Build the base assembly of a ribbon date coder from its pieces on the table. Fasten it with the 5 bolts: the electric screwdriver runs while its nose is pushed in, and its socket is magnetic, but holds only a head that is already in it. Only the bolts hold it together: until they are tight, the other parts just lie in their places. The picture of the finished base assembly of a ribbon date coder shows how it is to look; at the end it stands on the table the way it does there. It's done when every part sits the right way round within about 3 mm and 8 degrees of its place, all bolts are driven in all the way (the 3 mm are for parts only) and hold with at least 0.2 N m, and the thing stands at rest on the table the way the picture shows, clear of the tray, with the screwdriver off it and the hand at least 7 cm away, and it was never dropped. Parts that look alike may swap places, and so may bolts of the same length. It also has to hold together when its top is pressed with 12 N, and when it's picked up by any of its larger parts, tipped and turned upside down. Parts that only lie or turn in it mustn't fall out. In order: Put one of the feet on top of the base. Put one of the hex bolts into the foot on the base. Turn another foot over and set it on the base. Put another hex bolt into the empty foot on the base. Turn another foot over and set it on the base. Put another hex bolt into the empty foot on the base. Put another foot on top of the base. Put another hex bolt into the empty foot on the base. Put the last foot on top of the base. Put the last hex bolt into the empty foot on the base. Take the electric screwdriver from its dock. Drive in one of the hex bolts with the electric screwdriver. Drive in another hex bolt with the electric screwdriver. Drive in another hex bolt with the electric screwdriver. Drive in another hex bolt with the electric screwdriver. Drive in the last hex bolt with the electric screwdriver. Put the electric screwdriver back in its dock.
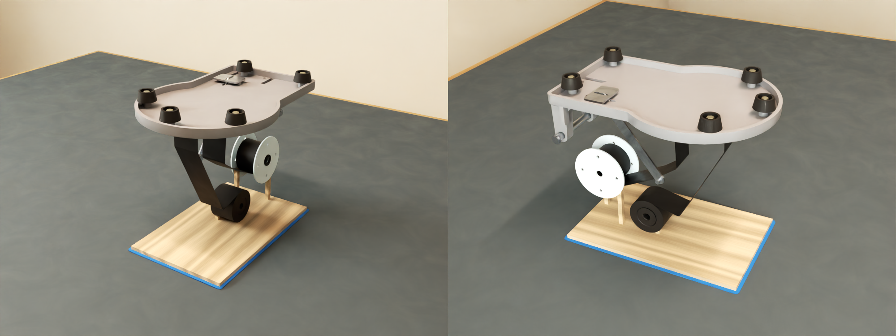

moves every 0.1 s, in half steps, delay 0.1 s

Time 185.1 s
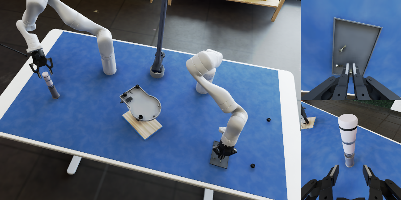C555 R340793500532565431410498457059e357681536 L599817389495598482599503487007e555692437

L469470508503548506500
L463474511503556507500e519476513
L461476511501562508500
L460478514502564510500
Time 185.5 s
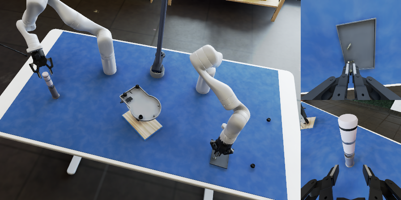C555 R340793500532565431410498457059e357681536 L593811391485598488588507452007e558686440

L458476512500564510500
L459476510496564513500
L459476510494564513500
L463476511494562513500
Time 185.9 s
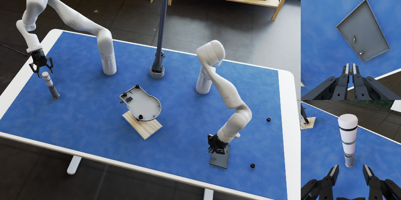C555 R340793500532565431410498457059e357681536 L584806394472596497549511414007e566680443

L462476513493562516500
L463476511491560516500
L461476511489558516500
L459478512487558517500
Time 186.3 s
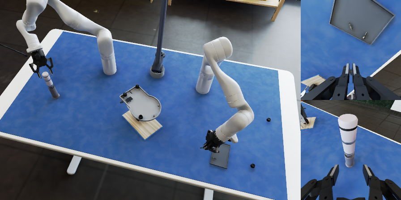C555 R340793500532565431410498457059e357681536 L578801396464593505511509401007e571678444

L463478509485556519500e539490503
L461480511485556519500e553488502
L463480511483556519500
L463476509481556520500e558490505
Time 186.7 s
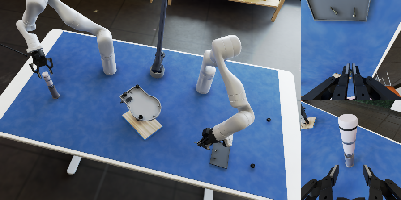C555 R340793500532565431410498457059e357681536 L569797398454588513463495407007e581675446

L465476511482554522500e566494504
L464476513480552522500e568496503
L461478511478552524500e565500502
L461478511476552525500e567504499
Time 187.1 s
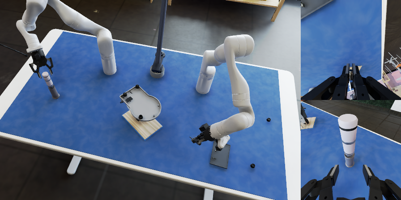C555 R340793500532565431410498457059e357681536 L562792400448583520433474431007e595674446

L463478511476550525500e569510497
L461478511474550525500e568514495
L463476509472548526500e560516495
L461476511471548528500e554518494
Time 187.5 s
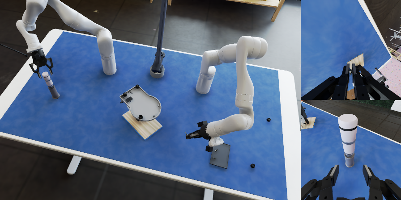C555 R340793500532565431410498457059e357681536 L554788401442577525420450467007e609676446

L461476511471546528500
L463476509469544528500e547524489
L461478511469544530500
L464478513467542531500
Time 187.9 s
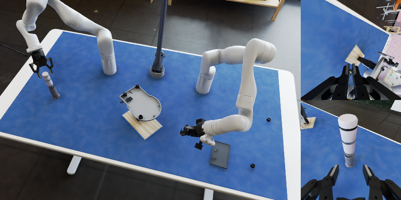C555 R340793500532565431410498457059e357681536 L546784403437572528426433503007e616679445

L462476513467542531500
L463476511465540531500
L463478511463538531500
L463478511464538533500
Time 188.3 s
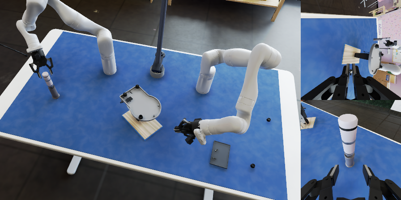C555 R340793500532565431410498457059e357681536 L538779404431565531448425542007e623684442

L464478513462536534500
L463478511460536534500
L461476511458534536500
L461478511458532536500
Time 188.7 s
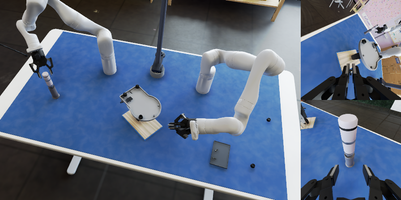C555 R340793500532565431410498457059e357681536 L530774406425557533482434573007e629691439

L464476513458530536500
L462476513456530537500
L461476511455528539500e532560476
L461474511456526537500
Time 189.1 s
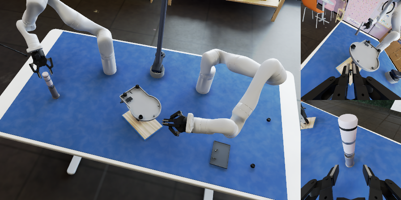C555 R340793500532565431410498457059e357681536 L521768409418547534516461591007e635700435

L467478508460520534500
L471480508465516529500
L481488506477512521500
L487490505486508513500
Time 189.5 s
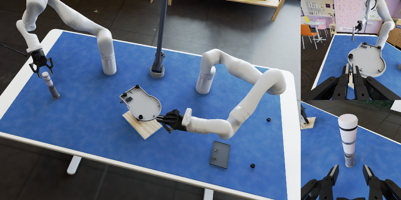C555 R340793500532565431410498457059e357681536 L514763411414537535536496593007e640713430

L494496501493502505500
L498498500498500502500
hold
L500500500
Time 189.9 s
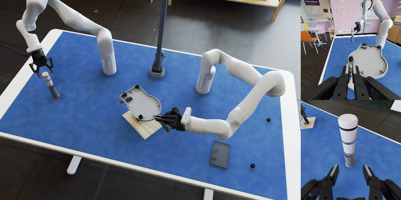C555 R340793500532565431410498457059e357681536 L513763411413535535537500593007e640714429

hold
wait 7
L494500503
L487502507
L472502513
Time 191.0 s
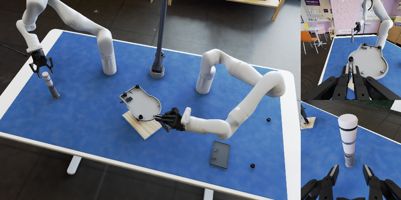C555 R340793500532565431410498457059e357681536 L512763412413535535537499593007e640714429

L459500518
L444500525
L436502528
L440506528
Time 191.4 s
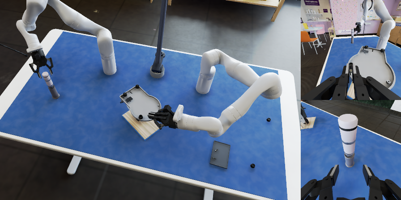C555 R340793500532565431410498457059e357681536 L502763416413535535537499593007e636714427

L451510521
L468514512
L481516508
L493516503
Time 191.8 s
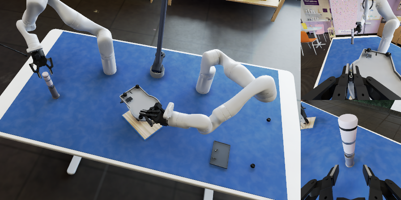C555 R340793500532565431410498457059e357681536 L493765420413535535537499593007e629715423

L496514501
L498510500
L500506502
L502506502
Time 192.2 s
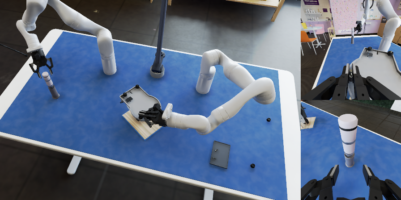C555 R340793500532565431410498457059e357681536 L492768420413535535537499593007e628717422

L502506500
L500504500
L500504500
hold
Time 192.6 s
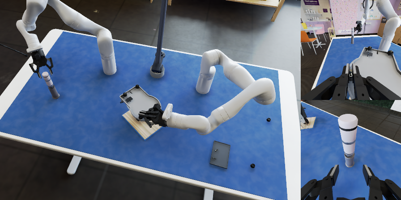C555 R340793500532565431410498457059e357681536 L492768420413535535537499593007e629718422

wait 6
L500500500
L500498500
L500496502
L502498502
L502502500
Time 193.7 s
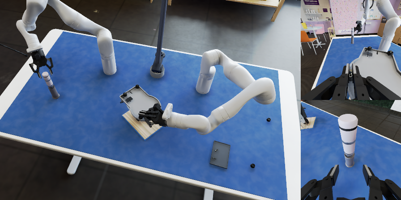C555 R340793500532565431410498457059e357681536 L492768421413535535537499593007e629717422

L502506500
L500506500
L500506502
hold
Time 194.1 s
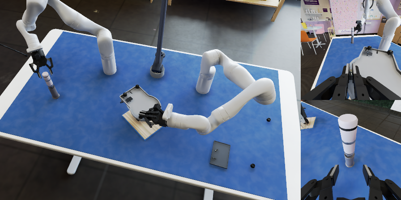C555 R340793500532565431410498457059e357681536 L493769420413535535537499593007e629718422

hold
hold
hold
hold
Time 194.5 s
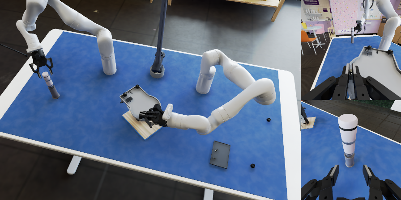C555 R340793500532565431410498457059e357681536 L493769421413535535537499593007e629718422

hold
L500500498
L500502498
L500506500
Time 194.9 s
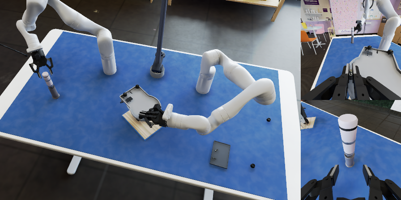C555 R340793500532565431410498457059e357681536 L493769420413535535537499593007e629718422

L500508500
L502506500
L502504500
hold
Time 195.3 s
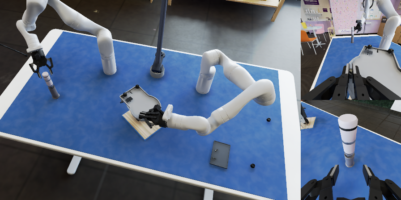C555 R340793500532565431410498457059e357681536 L493771420413535535537499593007e629719421

L500502502
L498502502
L496502501
L496502499
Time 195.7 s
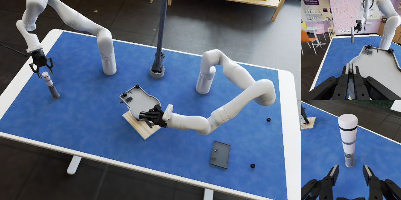C555 R340793500532565431410498457059e357681536 L493771421413535535537499593007e629719421

L497502496
L499504496
L501504496
L504504497
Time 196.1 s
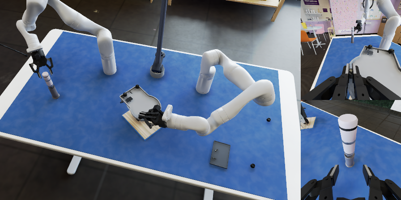C555 R340793500532565431410498457059e357681536 L492771420413535535537499593007e629720421

L504504499
L502504502
L498502502
L498502502
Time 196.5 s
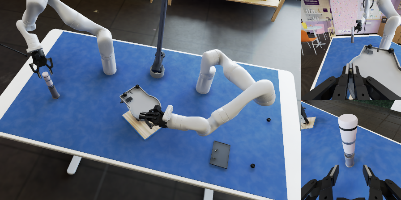C555 R340793500532565431410498457059e357681536 L493771420413535535537499593007e629720421

hold
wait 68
L498500502500500500509
hold
hold
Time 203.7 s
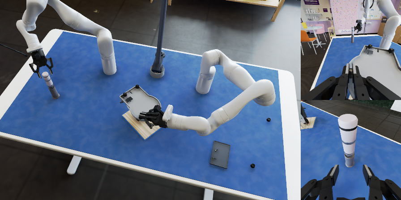C555 R340793500532565431410498457059e357681536 L493771420413535535537499593007e629720421

hold
hold
L500494500
L502490500
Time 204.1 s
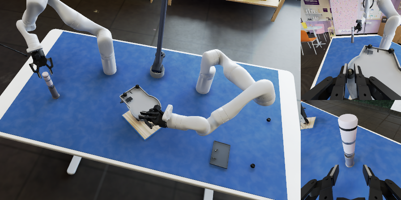C555 R340793500532565431410498457059e357681536 L493771420413535535537499593016e629720421

L513484495499500496500
L529482490499500492523
L554484482498500488500
L575494476497498484500
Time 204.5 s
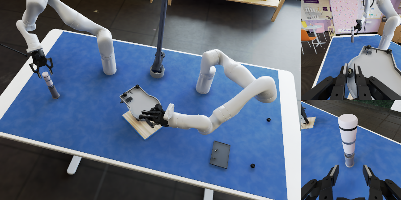C555 R340793500532565431410498457059e357681536 L497768419414538535537499593016e631712426

L592498468496498478500
L600502469496498476500
L606504468495498474500
L610510467497498474500
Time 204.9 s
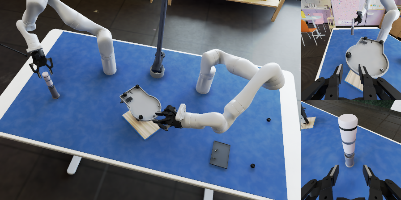C555 R340793500532565431410498457059e357681536 L517767413421552531534496594039e637700436

L607508472497498474500
L609512471495498474500
L606510470496498476500
L608512467496496476500
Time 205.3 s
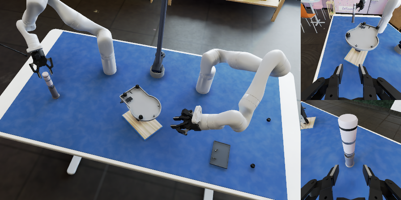C555 R340793500532565431410498457059e357681536 L536768408429565528531493595039e639693443

L606514468495496474500
L606518468495496474500
L604522468495496474500
L606526470495496474500
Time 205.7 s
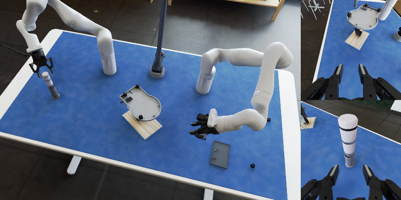C555 R340793500532565431410498457059e357681536 L562772400442578523526491596039e641687450

L604528470495496474500
L606534470493496475500
L604536470493496475500
L602538470493494475500
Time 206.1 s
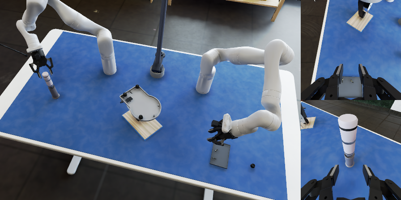C555 R340793500532565431410498457059e357681536 L584778394456588518521491597039e641686452

L600540471493494475500
L600544471493494475500
L596548470492494477500
L592552472492494477500
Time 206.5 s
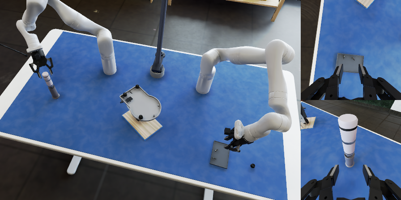C555 R340793500532565431410498457059e357681536 L605786388472595511515493599039e642687451

L593556474491494475500
L591558475491494475500
L589564473491494475500
L584568472490494478500
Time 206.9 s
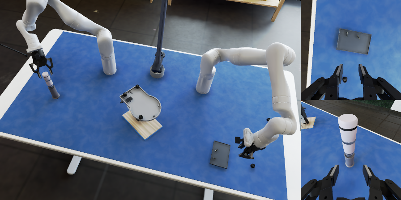C555 R340793500532565431410498457059e357681536 L623796383486599506510496599039e643689450

L577566475490494480500
L567556479492494481500
L548544485493496485500
L530528488494498489500
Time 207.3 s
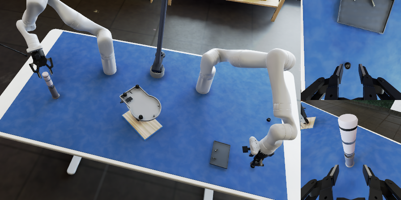C555 R340793500532565431410498457059e357681536 L639810378500600500505500600039e644694446

L513516493
L502506498
hold
hold
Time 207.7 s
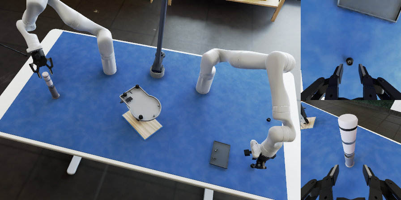C555 R340793500532565431410498457059e357681536 L644814377505600498504502600039e644695445

hold
hold
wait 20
L500504498
L500510498
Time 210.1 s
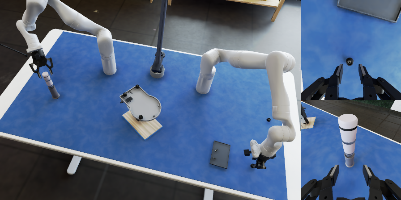C555 R340793500532565431410498457059e357681536 L643814377505600497504502600039e644695445

L500520498
L502526498
L502528498
L502524498
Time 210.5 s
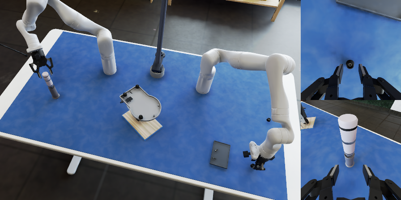C555 R340793500532565431410498457059e357681536 L644818376505600498505502600039e644697444

L500518500
L500512500
hold
hold
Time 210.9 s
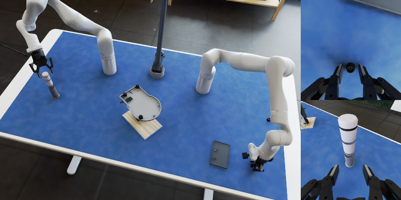C555 R340793500532565431410498457059e357681536 L644822376505600498505502600039e645699442

L502500500500500500461
hold
hold
hold
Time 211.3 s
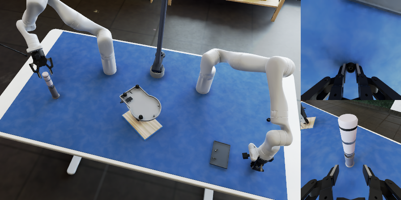C555 R340793500532565431410498457059e357681536 L644822376505600498505502600022e645699442

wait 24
L498494500
L496484501
L489464504
L478448510
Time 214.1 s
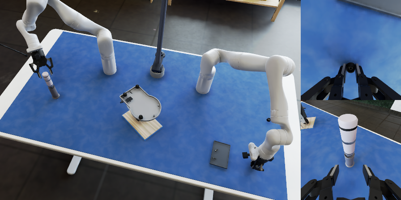C555 R340793500532565431410498457059e357681536 L643818377505600498505502600022e644697444

L461434520e479450530
L444426527
L433422535
L424424539
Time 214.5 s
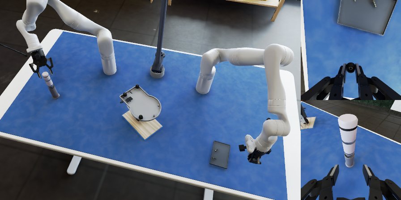C555 R340793500532565431410498457059e357681536 L632803382505600497505503600022e638684451

L420430540
L418434540
L414440543
L415442545
